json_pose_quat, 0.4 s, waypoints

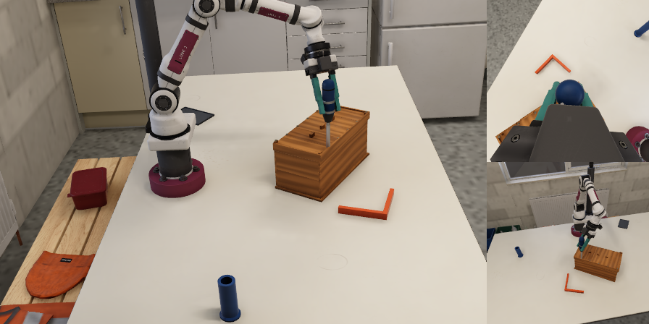R 460 -88 272, 16 -46 -87, -94 -34 1, 34. Camera 363 -1603 975, -8 87 -49, 100 5 -8
{"arm": {"position": [0.460, -0.088, 0.272], "rotation": [0.148, 0.793, -0.555, 0.205], "gripper": 0.034}}

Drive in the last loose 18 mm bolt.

{"arm": {"position": [0.460, -0.088, 0.276], "rotation": [0.142, 0.800, -0.543, 0.211], "gripper": 0.000}}
